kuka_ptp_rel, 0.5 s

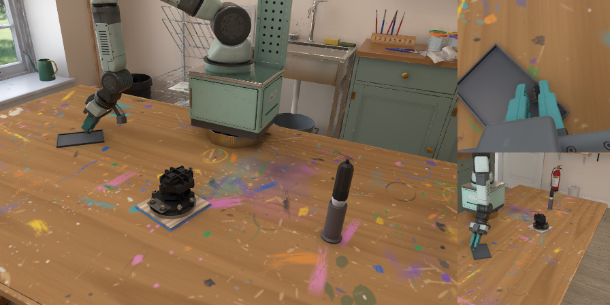R joints 56 59 4 124 30 -42 -2, 234 -446 32, 8 -60 -79, -99 -14 0, 16. Camera 1057 463 545, -80 -37 -47, -43 90 3

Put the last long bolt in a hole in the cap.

PTP_REL {A1 -0.18, A2 1.37, A3 -0.16, A4 -0.65, A5 -0.18, A6 -0.81, A7 0.39}
GRIP(15.1)
